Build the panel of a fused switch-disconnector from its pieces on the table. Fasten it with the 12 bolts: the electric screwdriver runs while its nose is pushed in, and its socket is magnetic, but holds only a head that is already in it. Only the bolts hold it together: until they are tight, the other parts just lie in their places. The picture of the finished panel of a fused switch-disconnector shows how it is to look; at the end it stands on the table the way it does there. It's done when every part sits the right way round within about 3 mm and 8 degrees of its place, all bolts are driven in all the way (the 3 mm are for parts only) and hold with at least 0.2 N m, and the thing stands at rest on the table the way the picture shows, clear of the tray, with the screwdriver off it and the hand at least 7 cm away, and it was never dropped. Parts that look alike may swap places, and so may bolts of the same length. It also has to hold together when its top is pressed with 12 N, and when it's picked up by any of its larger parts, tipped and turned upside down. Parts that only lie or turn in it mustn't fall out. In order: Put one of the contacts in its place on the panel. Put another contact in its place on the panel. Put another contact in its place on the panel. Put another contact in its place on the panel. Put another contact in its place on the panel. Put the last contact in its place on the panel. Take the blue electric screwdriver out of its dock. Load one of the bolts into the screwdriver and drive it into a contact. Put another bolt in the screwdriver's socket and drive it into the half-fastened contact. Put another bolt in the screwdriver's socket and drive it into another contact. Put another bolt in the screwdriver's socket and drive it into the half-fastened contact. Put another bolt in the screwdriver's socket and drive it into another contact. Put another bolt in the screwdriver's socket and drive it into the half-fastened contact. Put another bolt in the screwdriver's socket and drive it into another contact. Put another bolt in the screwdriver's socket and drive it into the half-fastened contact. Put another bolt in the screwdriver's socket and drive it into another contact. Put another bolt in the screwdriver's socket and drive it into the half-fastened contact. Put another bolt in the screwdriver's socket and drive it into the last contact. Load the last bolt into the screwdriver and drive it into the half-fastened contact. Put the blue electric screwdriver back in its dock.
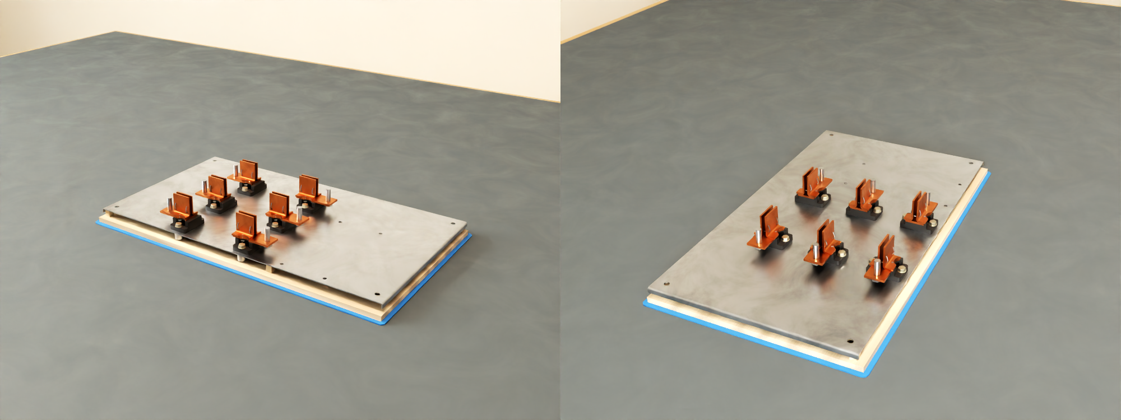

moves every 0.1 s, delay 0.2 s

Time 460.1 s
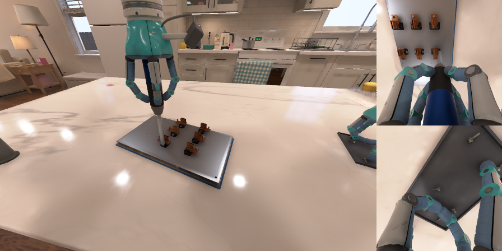C534 R632562320500600499423500563000t500495610i578500620m500506610r423500621e630504248 L483524315500600500532500405023t500519622i518500622m500482621r481500622e412469303

Li461498466r540498464
Ri496500502 Li461498466r540498464
Li461498466r540498464
L500498500i461498466r540498464
L500498501i461498466r540498464
Li461498466r540498464
L499498499i461498466r540498464
L498498498i461498466r540498464
Li461498466r540498464
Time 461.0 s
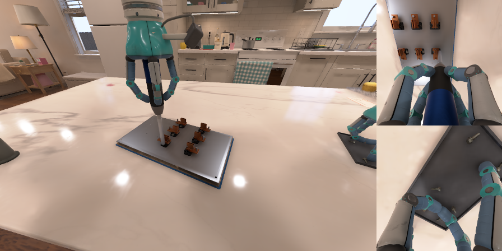C534 R632562320500600499423500563000t500495610i578500621m500506610r423500621e630504248 L483524316501600500532500405023t500519622i518500622m500483621r481500622e412470303

L500498498i461498465r540498464
L501498498i461498465r540498464
L502498498i461498466r540498464
L502498500i461498466r540498464
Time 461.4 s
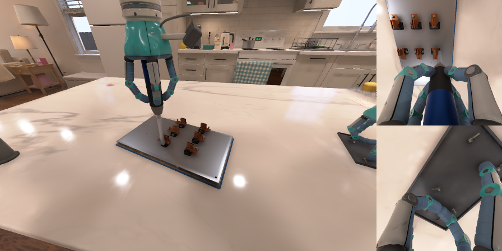C534 R632562320500600499423500563000t500495610i578500621m500506610r423500621e630504248 L482524315501600500532500405023t500519622i518500622m500482621r481500622e411470302

Rt500504497 L501498501i461498465r540498464
L500498501i461498466r540498464
Li461498466r540498464
L499498499i461498466r540498464
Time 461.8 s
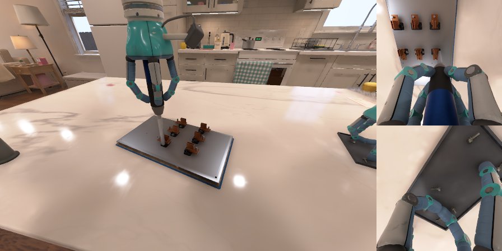C534 R632562320500600499423500563000t500495610i578500621m500506610r423500621e630504248 L483524316500600500532500405023t500519622i518500622m500483621r481500622e412470303

Li461498466r540498464
Li461498466r540498464
Li461498466r540498464
L500498499i461498466r540498464
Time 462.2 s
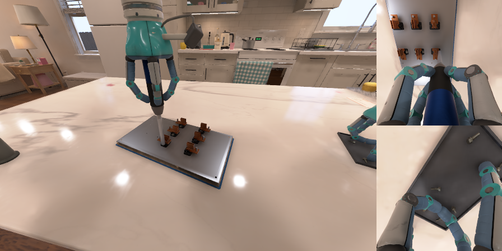C534 R632562320500600499423500563000t500495610i578500621m500506610r423500621e630504248 L483524316501600500532500405023t500519622i518500622m500483621r481500622e412470303

Li461498466r540498464
Li461498466r540498464
Li461498466r540498464
Li461498466r540498464
Li461498466r540498464
Li461498466r540498464
Li461498466r540498464
Li461498466r540498464
Li461498466r540498464
Li461498466r540498464
Li461498466r540498464
Li461498466r540498464
Li461498466r540498464
Rm500492494 Li461498466r540498464
Li461498466r540498464
L500499499i461498466r540498464
L500500499i461498466r540498464
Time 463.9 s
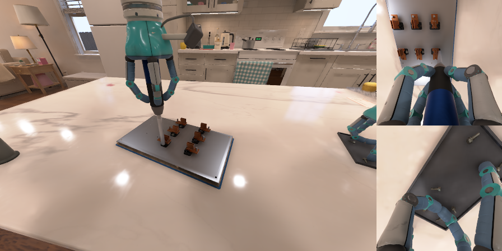C534 R632562320500600499423500563000t500495610i578500621m500506610r423500621e630504248 L483524316501600500532500405023t500519622i518500622m500483621r481500622e412470303

L500501499i461498466r540498464
L500502499i461498466r540498464
L500503499i461498466r540498464
Li461498466r540498464
Li461498466r540498464
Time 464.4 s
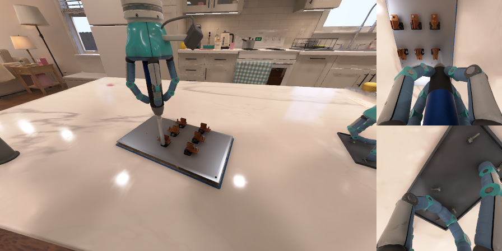C534 R632562320500600499423500563000t500495610i578500621m500506610r423500621e630504248 L483525316501600500532500405023t500519622i518500622m500482621r481500622e412470303

Li461498466r540498464
R500499500 Li461498466r540498464
Li461498466r540498464
Li461498466r540498464
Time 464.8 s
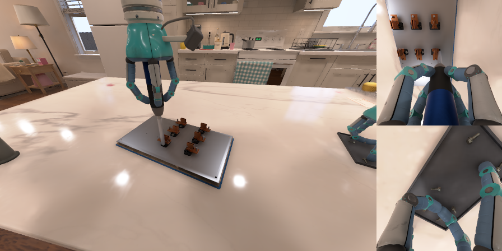C534 R632562320500600499423500563000t500495610i578500621m500506610r423500621e630504249 L483525316501600500532500405023t500519622i518500622m500482621r481500622e412470303

Li461498466r540498464
Li461498466r540498464
Li461498466r540498464
Li461498466r540498464
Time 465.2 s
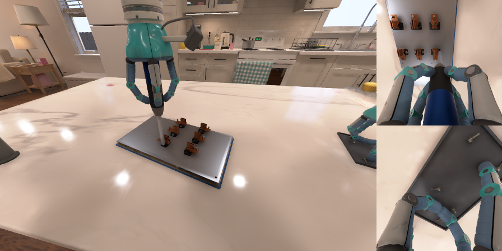C534 R632562320500600499423500563000t500495610i578500621m500506610r423500621e630504249 L483525316501600500532500405023t500519622i518500622m500482621r481500622e412470303

Li461498466r540498464
Li461498466r540498464
Li461498466r540498464
Li461498466r540498464
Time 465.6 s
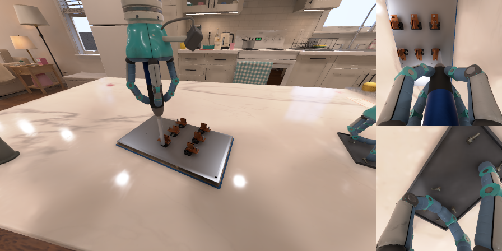C534 R632562320500600499423500563000t500495610i578500621m500506610r423500621e630504249 L483525316501600500532500405023t500519622i518500622m500482621r481500622e412470303

Li461498466r540498464
Li461498466r540498464
Li461498466r540498464
Li461498466r540498464
L500502500i461498466r540498464
Li461498466r540498464
R500498500 L500502499i461498466r540498464
R500497500 L500502499i461498466r540498464
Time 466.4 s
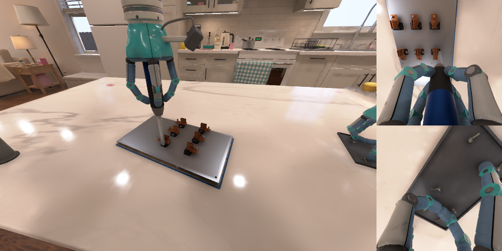C534 R632562320500600499423500563000t500495610i578500621m500506610r423500621e630504249 L483525316501600500532500405023t500519622i518500622m500483621r481500622e412470303

R500495500 Li461498466r540498464
R499493500500501500500r501500500 Li461498466r540498464
R497490499500503501500 L499502499i461498466r540498464
R495488498500505501500 Li461498466r540498464
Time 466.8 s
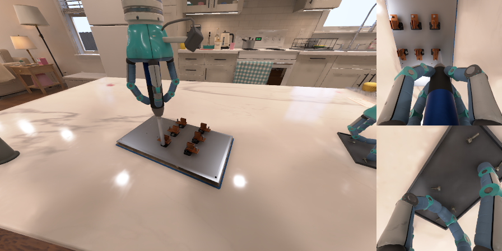C534 R632561320500600499423501563000t500495610i576500622m500506610r424500622e631503249 L483525316500600500532500405023t500519622i518500622m500483621r481500622e412470303

R493486497500507502500 Li461498466r540498464
R491484497499510502500 L500502499i461498466r540498464
R488483496499512503500 Li461498466r540498464
R485482496499513504500 Li461498466r540498464
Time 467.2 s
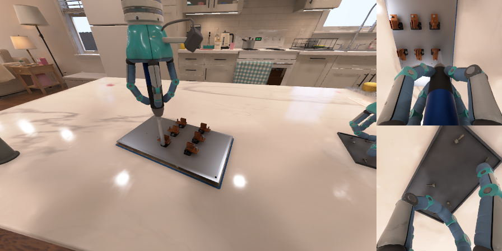C534 R630556320497600499429499570000t500495610i575500622m500506610r424500622e631503248 L483525316501600500532500405023t500519622i518500622m500483621r481500622e411470303

R483482495498512505500 L499502499i461498466m500539466r540498464
R481483495498509506500 Li461498466r540498464
R479485495499505507500 Li461498466r540498464
R479487494500501507500 L500502499i461498466r540498464
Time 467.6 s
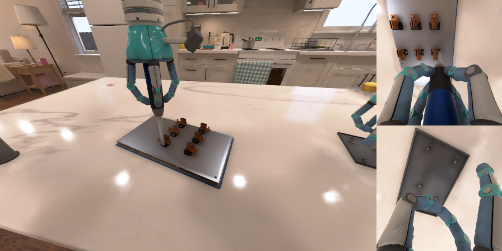C534 R623549318491600498442497582000t500495610i575500622m500506610r424500622e632502247 L483525316501600500532500405023t500519622i518500622m500482621r481500622e411470303

R479488494501494508500 Li461498466r540498464
R479490495503487509500 Li461498466r540498464
R479493495505481510500 L500502499i461498466r540498464
R480495495506476510500 Li461498466r540498464
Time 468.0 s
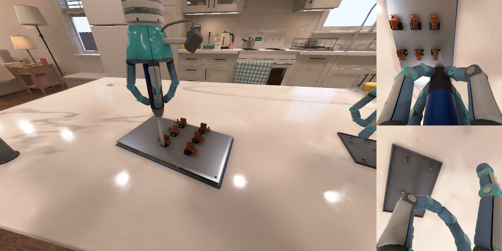C534 R614544316480598498440490580000t500495610i575500622m500506610r424500622e632504246 L483525316501600500532500405023t500519622i518500622m500482621r481500622e412470303

R482496495507473510500 Li461498466r540498464
R482497495508472510500 Li461498466r540498464
R482497495510470510500 L500503499i461498466r540498464
R481497496512469511500 Li461498466r540498464
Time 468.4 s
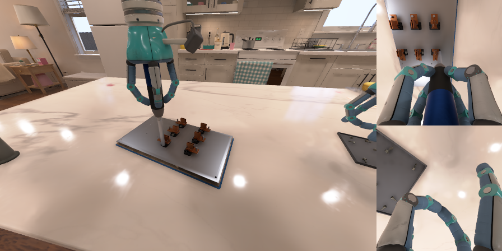C534 R605543314467594497419473552000t500495610i575500622m500506610r424500622e632506245 L483526316501600500532500405023t500519622i518500622m500482621r481500622e412470303

R481498496514469511500 Li461498466r540498464
R482498495515469511500 Li461498466r540498464
R482498495516469511500 Li461498466r540498464
R481498495517470511500 Li461498466r540498464
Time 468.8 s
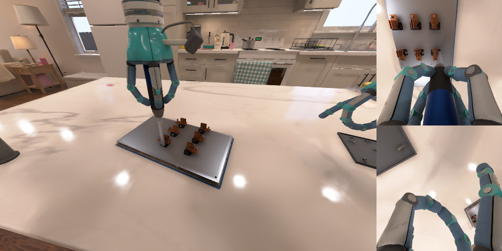C534 R595542312452588496412452499000t500495610i575500622m500506610r424500622e630508244 L483526316501600500532500405023t500519622i518500622m500482621r481500622e412471303

R482498495517472511500 Li461498466r540498464
R482498495517474511500 Li461498466r540498464
R482498495519474511500 Li461498466r540498464
R481498495520473511500 Li461498466r540498464
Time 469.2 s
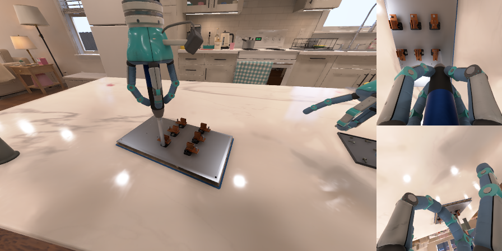C534 R587542310441580494431446452000t500495610i575500622m500506610r424500622e628512242 L483526316501600500533500406023t500519622i518500622m500482621r481500622e412471303

R481498495521474512500 Li461498466r540498464
R481497495522475512500 Li461498466r540498464
R481497495522477511500 Li461498466r540498464
R480497495522478511500 Li461498466r540498464
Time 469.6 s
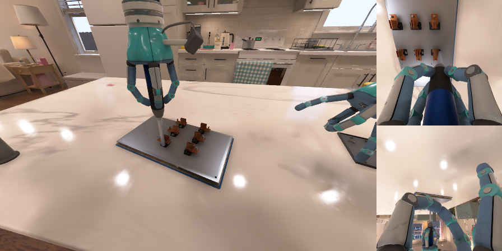C534 R579541309431572493461455419000t500495610i575500622m500506610r424500622e625517241 L483526316501600500533500405023t500519622i518500622m500482621r481500622e412471303

R479497495520481510500 Li461498466r540498464
R480496495517485509500 Li461498466r540498464
R479496495514487507500 Li461498466r540498464
R477495494512489506500 Li461498466r540498464
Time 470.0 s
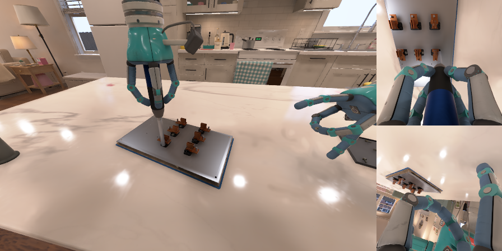C534 R570540306423563492494480402000t500495610i575500622m500506610r424500622e622522240 L483526316501600500532500405023t500519622i518500622m500482621r481500622e412471303

R477494494510492505500 Li461498466r540498464
R477494494507494504500 Li461498466r540498464
R480495495504496502500 Li461498466r540498464
R482495496502498501500 Li461498466r540498464
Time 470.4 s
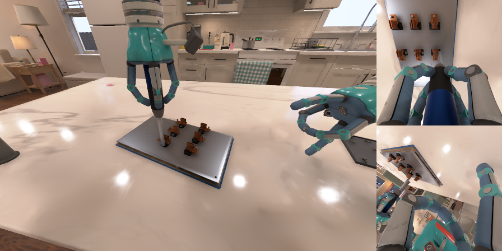C534 R559538304419558490511498401000t500495610i575500622m500506610r424500622e618526240 L483526315501600500532500405023t500519622i518500622m500482621r481500622e412471303

R486495497 Li461498466r540498464
R490496497 Li461498466r540498464
R493496498501500500500 Li461498465r540498464
R495497499 Li461498465r540498464
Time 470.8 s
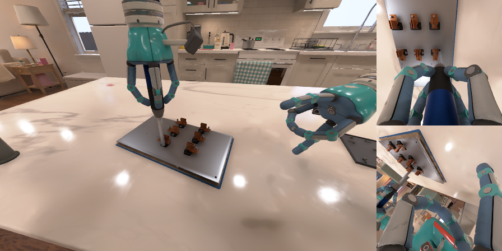C534 R554537303419557490513500401000t500495610i575500622m500506610r424500622e616527241 L483526316501600500532500405023t500519622i518500622m500482621r481500622e412471303

R497498499 Li461498466r540498464
R499498499 Li461498466r540498464
Li461498466r540498464
Li461498465r540498464
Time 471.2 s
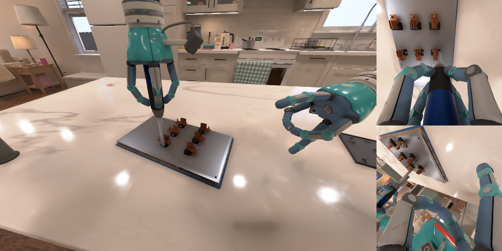C534 R552537302419558490513501401000t500495610i575500622m500506610r424500622e615527241 L483526316501600500532500405023t500519622i518500622m500482621r481500622e412471303

Li461498465r540498464
Li461498466r540498464
Li461498466r540498464
Li461498466r540498464
Li461498465r540498464
Li461498465r540498464
Lt500477487i465498472m500535472r536498471
L499504499t500490496i483499491m500517491r518499491
L499506499499500500500t500501500i500500501m500500501r500500501
Lt500502500i501500500m500498500r499500500
L499505499t500499500i498500500m500502500r502500500
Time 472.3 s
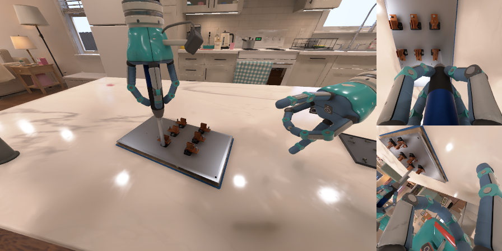C534 R552537302419558490513501401000t500495610i575500622m500506610r424500622e616527241 L483526316501600500532500405024t500520622i518500622m500482622r480500622e412471303

Lt500485493i478500488m500521489r522500489
Lt500474485i464500474m500535475r536500475
Lt500470479i460500465m500540466r541500466
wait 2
Lt500472480
